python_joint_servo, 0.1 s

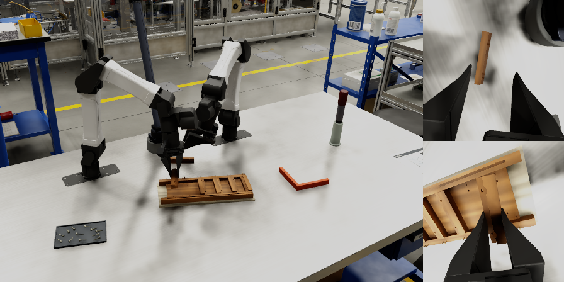R joints 51 3 114 54 99 -98, 315 -92 78, 22 2 -98, -50 -86 -13, 21. L joints 54 -15 134 52 72 116, 132 46 77, -17 -31 -94, -87 49 -1, 58. Camera 1417 -640 873, -75 47 -48, 52 85 2
right.servo_j([0.896, 0.052, 1.995, 0.938, 1.726, -1.717])
right.gripper.move(0.021)
left.servo_j([0.940, -0.269, 2.343, 0.909, 1.251, 2.017])
left.gripper.move(0.058)

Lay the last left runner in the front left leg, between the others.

right.servo_j([0.883, 0.062, 2.002, 1.011, 1.728, -1.835])
right.gripper.move(0.011)
left.servo_j([0.943, -0.269, 2.343, 0.912, 1.255, 2.026])
left.gripper.move(0.063)
